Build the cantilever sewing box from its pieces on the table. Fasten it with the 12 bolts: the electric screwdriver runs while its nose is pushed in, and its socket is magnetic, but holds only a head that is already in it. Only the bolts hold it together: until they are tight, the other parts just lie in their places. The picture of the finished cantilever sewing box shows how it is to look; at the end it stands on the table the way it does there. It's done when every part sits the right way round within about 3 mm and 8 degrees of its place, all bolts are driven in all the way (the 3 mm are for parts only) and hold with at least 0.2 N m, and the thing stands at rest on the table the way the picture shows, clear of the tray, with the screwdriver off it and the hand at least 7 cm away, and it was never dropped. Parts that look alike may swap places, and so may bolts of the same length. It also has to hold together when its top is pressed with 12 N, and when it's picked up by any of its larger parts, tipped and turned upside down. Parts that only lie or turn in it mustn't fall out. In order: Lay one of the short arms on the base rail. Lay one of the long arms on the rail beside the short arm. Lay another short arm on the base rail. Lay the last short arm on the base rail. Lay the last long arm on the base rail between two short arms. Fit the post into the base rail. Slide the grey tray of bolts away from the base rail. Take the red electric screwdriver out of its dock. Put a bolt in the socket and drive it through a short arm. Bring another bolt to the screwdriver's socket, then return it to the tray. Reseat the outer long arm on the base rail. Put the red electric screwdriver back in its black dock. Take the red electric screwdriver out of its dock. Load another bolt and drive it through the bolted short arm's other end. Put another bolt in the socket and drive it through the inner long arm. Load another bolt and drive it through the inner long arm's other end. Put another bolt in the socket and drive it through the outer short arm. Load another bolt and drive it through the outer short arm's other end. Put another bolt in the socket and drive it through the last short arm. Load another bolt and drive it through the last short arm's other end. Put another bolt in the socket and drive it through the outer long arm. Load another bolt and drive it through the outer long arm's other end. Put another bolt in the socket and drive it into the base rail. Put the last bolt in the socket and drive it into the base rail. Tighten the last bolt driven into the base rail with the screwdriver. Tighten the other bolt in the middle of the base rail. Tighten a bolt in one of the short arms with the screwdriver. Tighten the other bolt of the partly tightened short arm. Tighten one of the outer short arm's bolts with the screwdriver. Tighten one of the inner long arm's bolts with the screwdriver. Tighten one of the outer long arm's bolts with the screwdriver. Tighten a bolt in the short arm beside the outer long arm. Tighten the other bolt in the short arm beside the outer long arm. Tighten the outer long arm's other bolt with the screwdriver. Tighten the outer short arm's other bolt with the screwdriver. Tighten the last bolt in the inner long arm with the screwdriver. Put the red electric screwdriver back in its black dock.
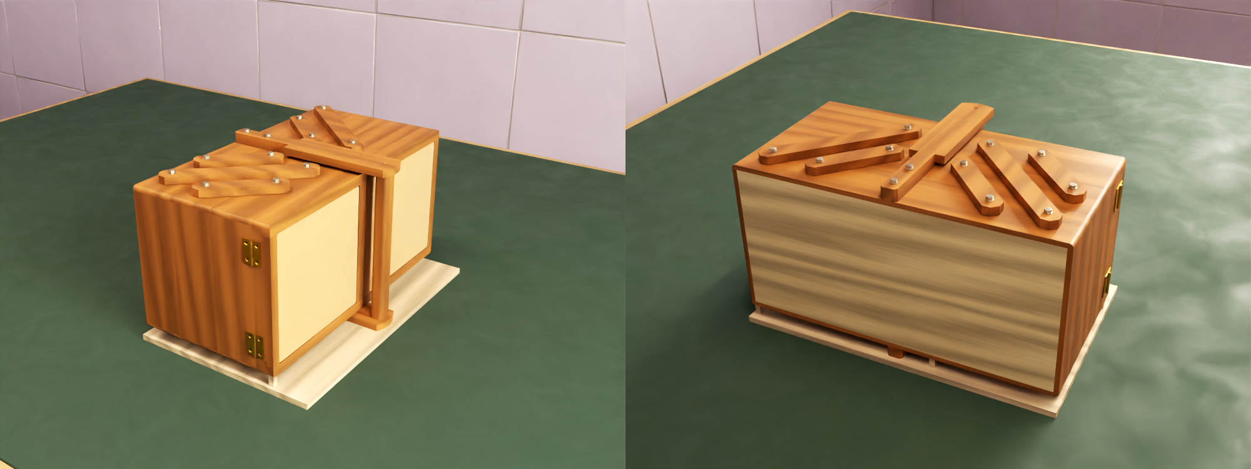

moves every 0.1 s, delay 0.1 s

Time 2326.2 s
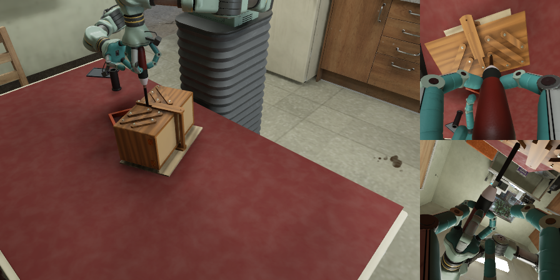C538 R431627523571510430570500571070t500457647i537521647m462522647e392627635 L442626508503600499493499400025t500522632i518491632m483491631e511573514

L501504500500481500500
L502503501500502500500
L502501502500528500500
L503500502500548500500
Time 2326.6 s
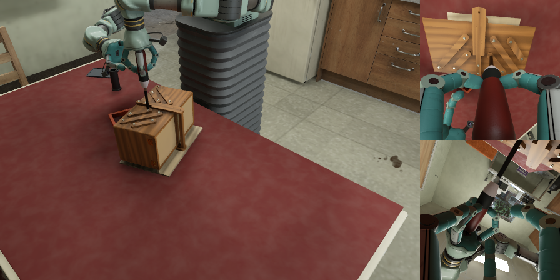C538 R431627523571510430570500571070t500457647i537521647m462522647e392627635 L442629508503600499518499402025t500522632i518491632m483491631e511576514

L503499502500562500500
L504499502500568500500i480511483e502497500
L504499501500570500500i480511484
L504499500500568500500
